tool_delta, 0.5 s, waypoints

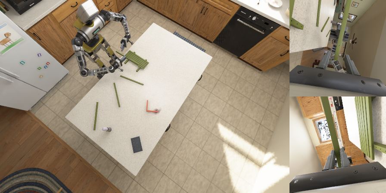R -183 1192 836, 67 0 74, 0 100 1, 17. L -228 1193 954, -31 0 -95, 1 -100 0, 44. Base. Camera 1364, 3 95 30, 100 -4 0

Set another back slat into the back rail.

R513536528439504492484 L534511412560502515500 B500500500
